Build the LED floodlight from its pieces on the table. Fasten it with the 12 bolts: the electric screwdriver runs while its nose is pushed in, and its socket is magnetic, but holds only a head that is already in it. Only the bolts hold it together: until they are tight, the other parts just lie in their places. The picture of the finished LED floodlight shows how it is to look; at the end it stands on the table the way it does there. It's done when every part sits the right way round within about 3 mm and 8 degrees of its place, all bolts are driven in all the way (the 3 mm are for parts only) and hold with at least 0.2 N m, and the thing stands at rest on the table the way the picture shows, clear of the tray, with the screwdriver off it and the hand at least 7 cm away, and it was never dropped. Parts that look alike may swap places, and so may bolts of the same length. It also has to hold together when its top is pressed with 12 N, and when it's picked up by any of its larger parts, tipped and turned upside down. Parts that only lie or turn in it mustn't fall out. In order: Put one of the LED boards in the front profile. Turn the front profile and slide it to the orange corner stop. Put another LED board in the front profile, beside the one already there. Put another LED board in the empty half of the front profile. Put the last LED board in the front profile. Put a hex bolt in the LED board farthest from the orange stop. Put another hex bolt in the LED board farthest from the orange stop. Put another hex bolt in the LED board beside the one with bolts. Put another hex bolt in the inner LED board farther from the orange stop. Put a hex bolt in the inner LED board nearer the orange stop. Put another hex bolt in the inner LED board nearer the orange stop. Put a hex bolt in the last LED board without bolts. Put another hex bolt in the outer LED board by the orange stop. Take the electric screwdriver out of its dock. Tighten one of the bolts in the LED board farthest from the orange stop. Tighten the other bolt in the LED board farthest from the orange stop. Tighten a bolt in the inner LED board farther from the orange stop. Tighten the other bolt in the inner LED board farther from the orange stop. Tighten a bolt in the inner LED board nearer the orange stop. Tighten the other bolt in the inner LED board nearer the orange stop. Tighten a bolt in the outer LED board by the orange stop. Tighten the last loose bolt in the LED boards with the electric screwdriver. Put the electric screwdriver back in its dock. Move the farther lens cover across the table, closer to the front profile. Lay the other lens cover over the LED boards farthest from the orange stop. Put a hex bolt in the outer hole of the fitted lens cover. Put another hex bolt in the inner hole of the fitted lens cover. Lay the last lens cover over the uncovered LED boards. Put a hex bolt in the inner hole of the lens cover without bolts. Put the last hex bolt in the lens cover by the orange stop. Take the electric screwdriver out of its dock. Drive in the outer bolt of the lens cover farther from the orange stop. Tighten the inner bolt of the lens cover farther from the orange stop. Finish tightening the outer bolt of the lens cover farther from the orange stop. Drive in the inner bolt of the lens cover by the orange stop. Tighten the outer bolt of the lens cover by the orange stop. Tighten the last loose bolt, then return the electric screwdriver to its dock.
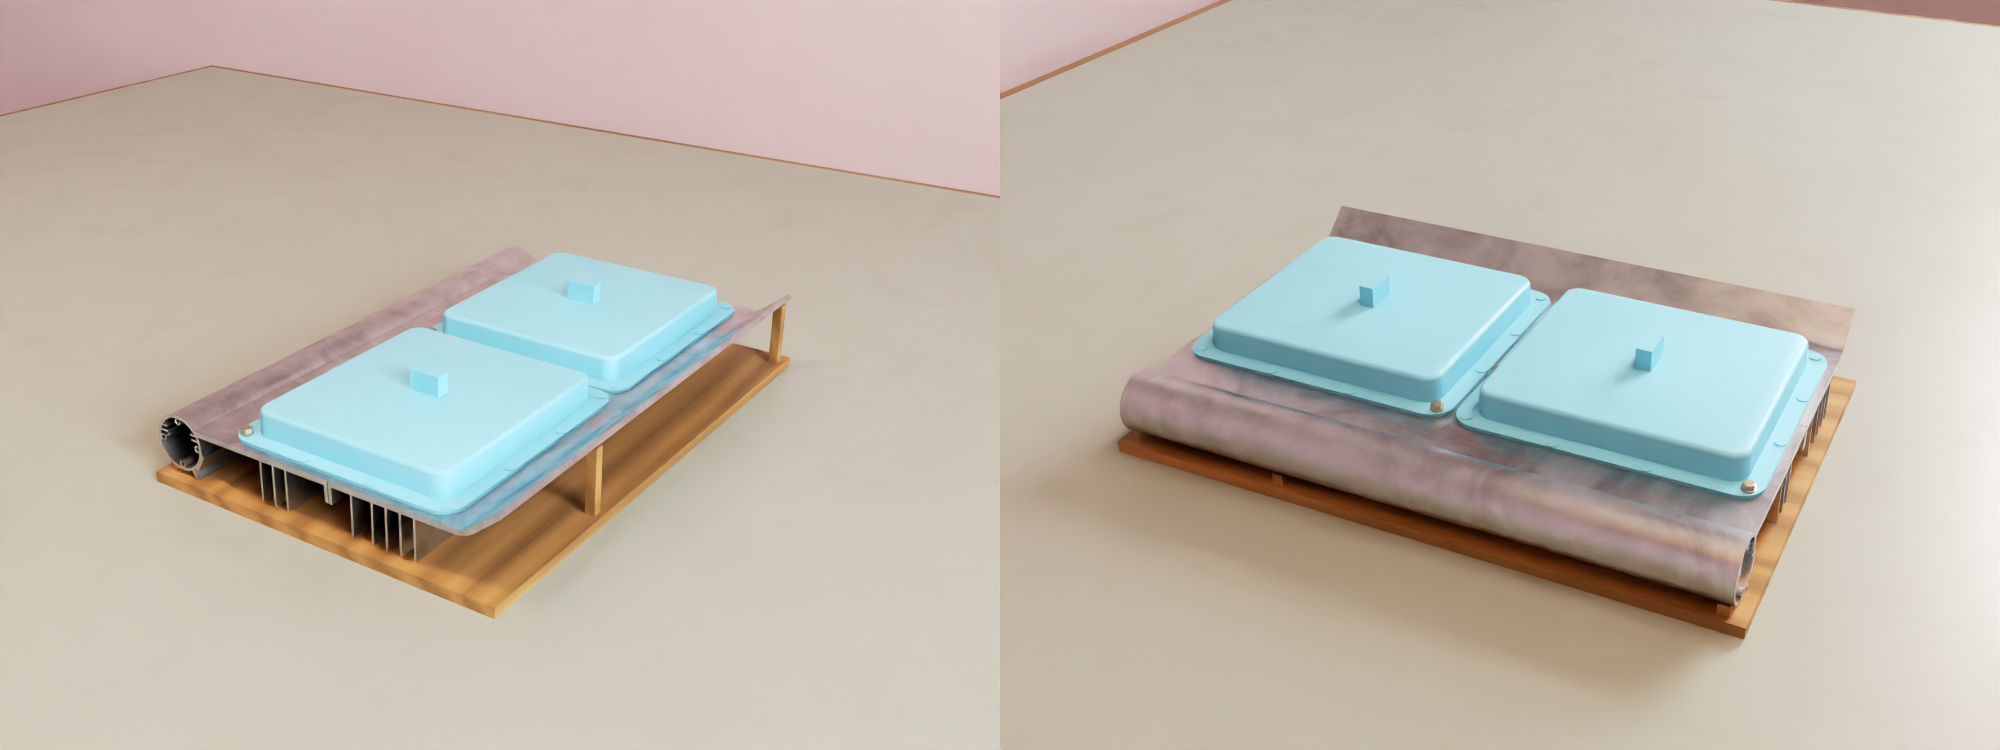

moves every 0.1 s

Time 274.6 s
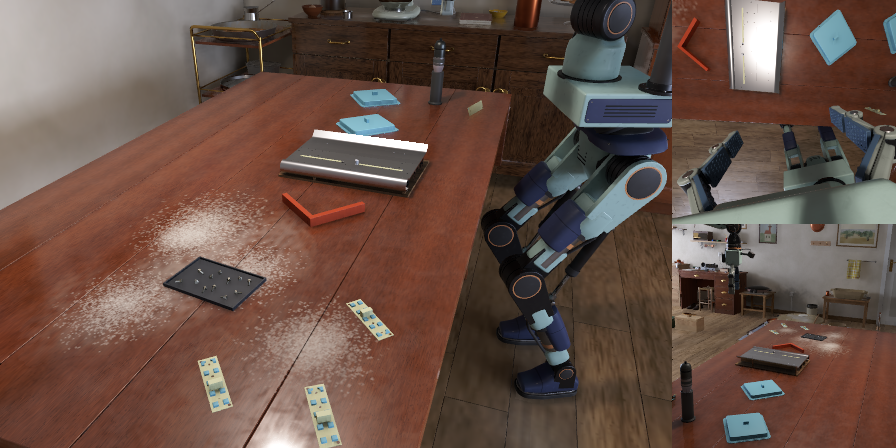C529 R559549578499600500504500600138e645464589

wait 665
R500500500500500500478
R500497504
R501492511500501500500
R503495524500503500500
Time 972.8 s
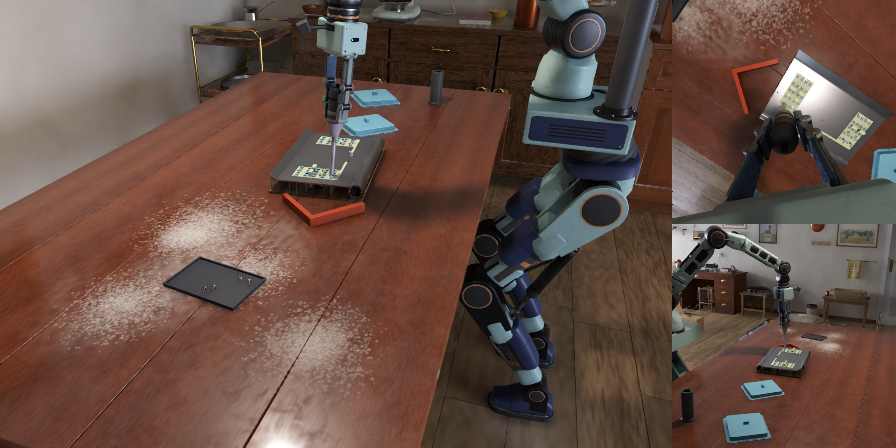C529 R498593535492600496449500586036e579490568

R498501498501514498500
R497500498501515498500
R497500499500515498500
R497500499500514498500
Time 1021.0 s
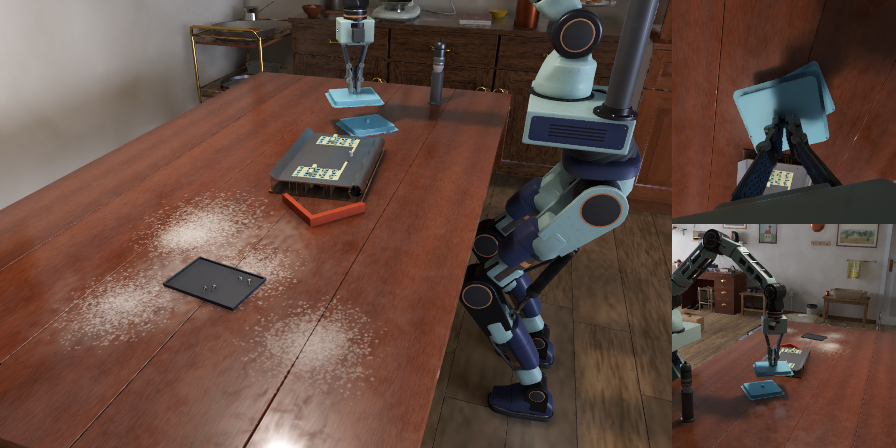C529 R513608637500600501598500522007e575495593

R487498451499471500500
R487499451499470500500
R486499451500470500500
R485500451500470500500
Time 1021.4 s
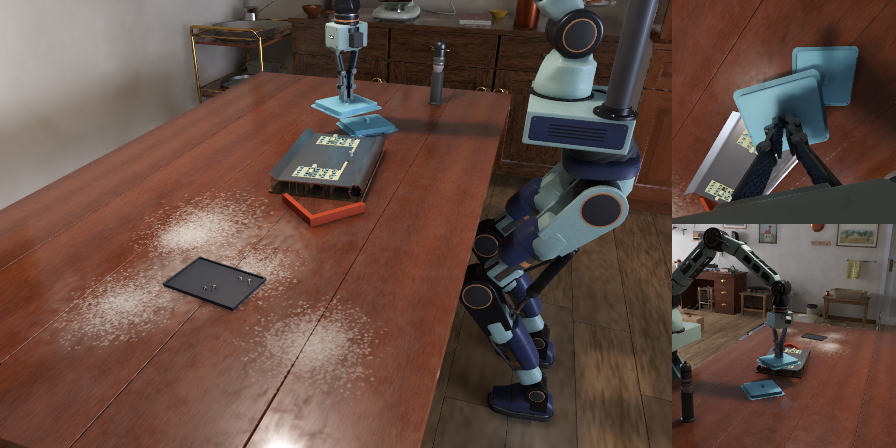C529 R506607615500600501578500563007e576493586

R485503451499469500500
R485505452499469500500
R486507453500470500500
R488510457500474500500
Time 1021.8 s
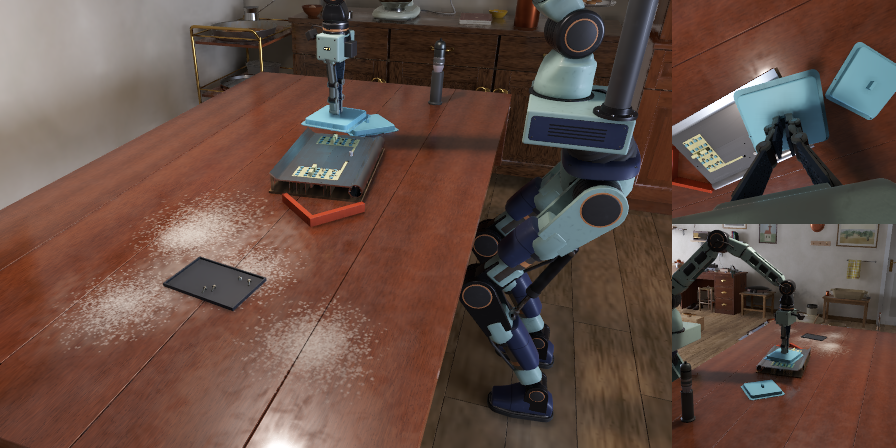C529 R500609597500600501546500589007e574494581

R492514467499480500500
R495517479499487501500
R498514490500494501500
R500508496
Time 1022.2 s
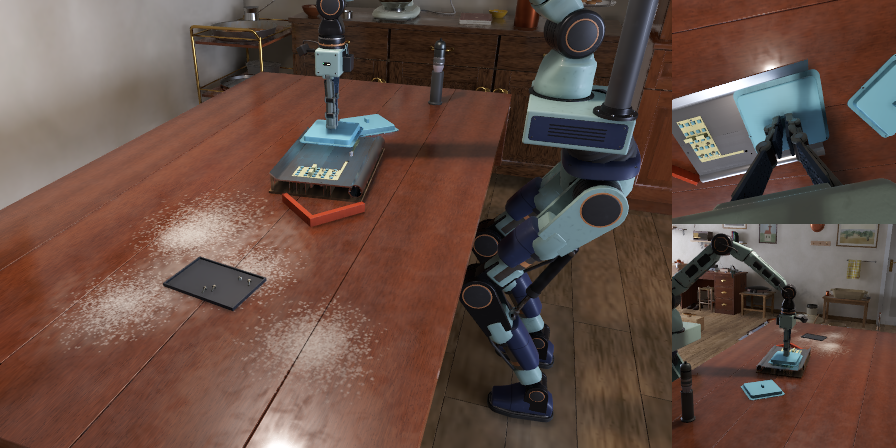C529 R497616587499600500526500597007e570497578

hold
hold
hold
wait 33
R501501498
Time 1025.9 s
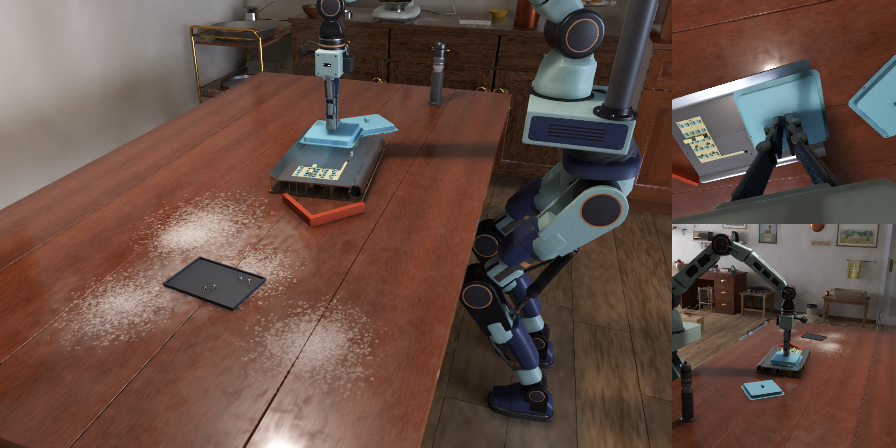C529 R497616587499600500526500597007e570497578

R505503493500500499500
R507505489
R506507491
R504508495500500499500
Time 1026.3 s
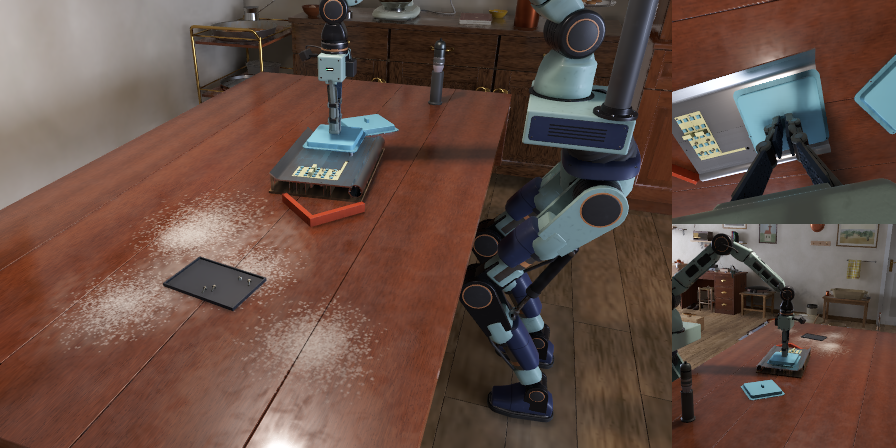C529 R499618583500600501526499597007e570497577

R501508498
R500507499
R500505499
hold
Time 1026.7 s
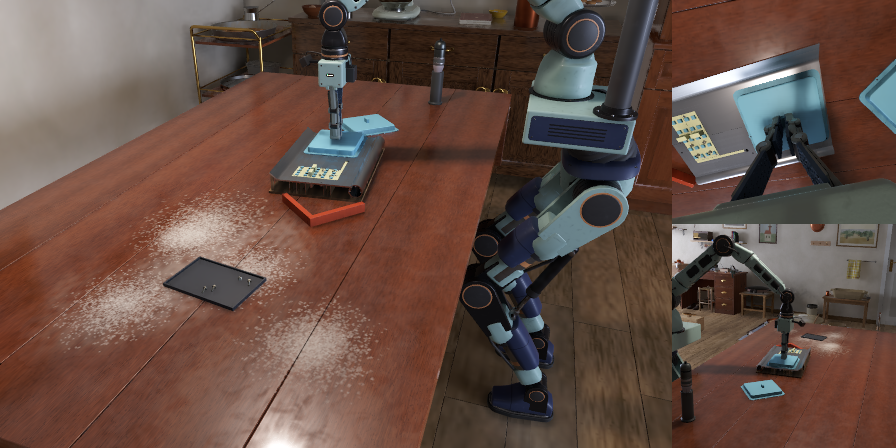C529 R500621583501600500526499597007e569499576

R500501500
hold
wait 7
R500500500500500500500
R500499501499499501500
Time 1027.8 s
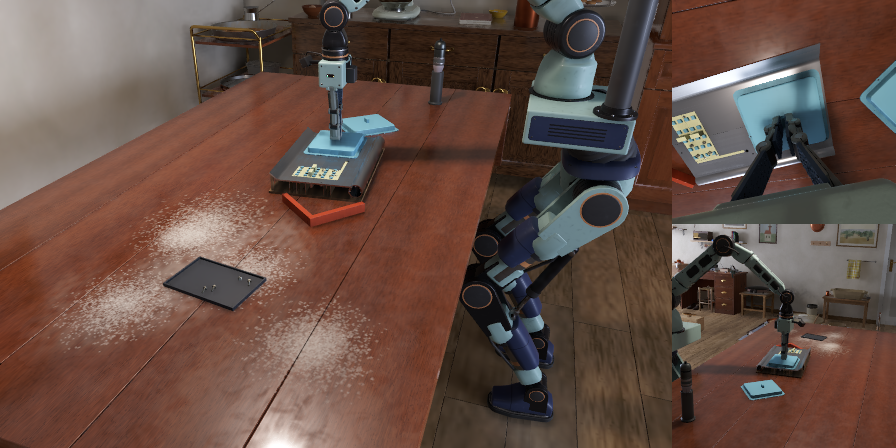C529 R500622583500600500526500597007e569499577

R499499501
hold
hold
hold
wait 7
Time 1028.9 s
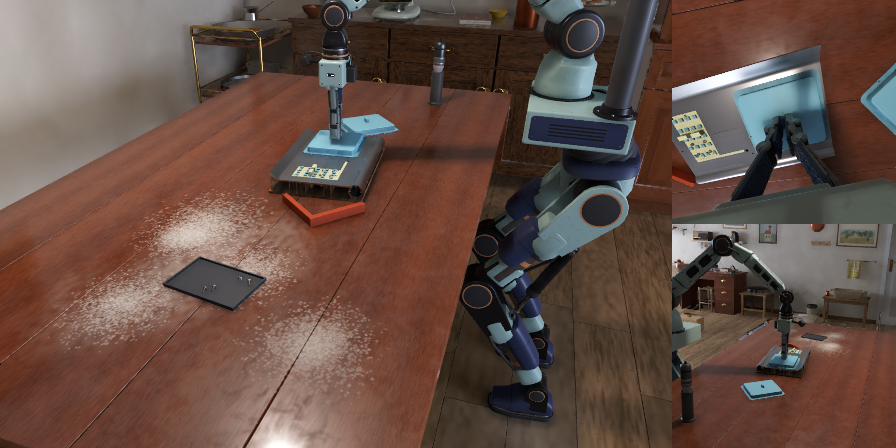C529 R499621583500600499525501597007e569498577

R499499499502500500500
hold
hold
hold
hold
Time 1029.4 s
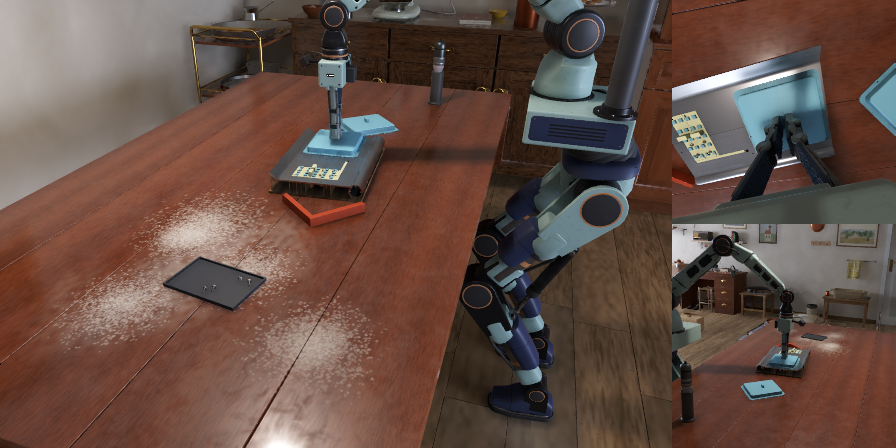C529 R499621583500600501525499597007e569498576

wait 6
R500500501500501501500
hold
R500500501500501501500
hold
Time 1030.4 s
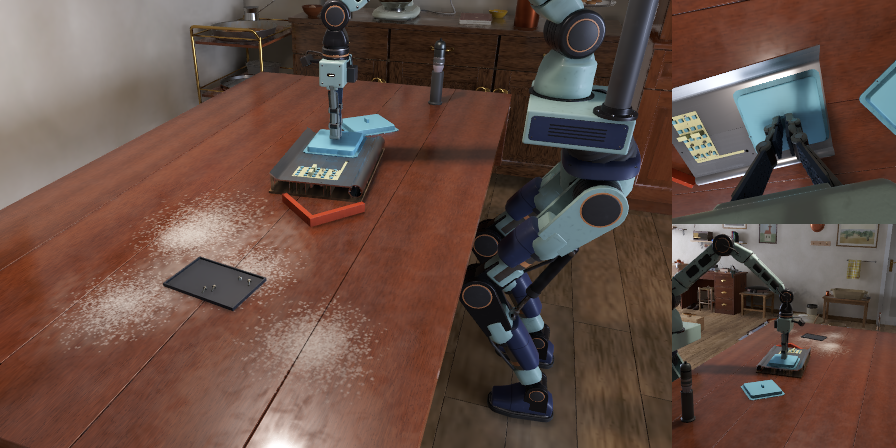C529 R499621583499600501525500597007e570498576

hold
hold
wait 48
R500494499
R501485499
